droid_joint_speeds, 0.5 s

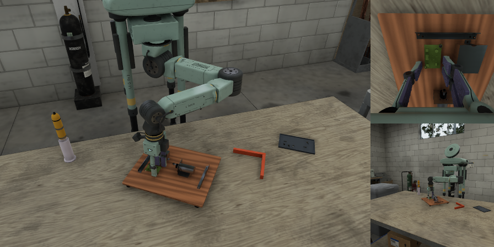R joints -45 91 89 118 89 90 53, 642 -108 42, 0 0 -100, -80 59 0, 47. Torso joints 621. Base. Camera 1392 -207 779, -78 22 -58, 28 96 -1

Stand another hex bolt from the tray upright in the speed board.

[-0.03, 0.06, -0.09, 0.00, -0.10, 0.05, -0.05, 0.61, 0.000, 0.000, 0.000, 0.000]
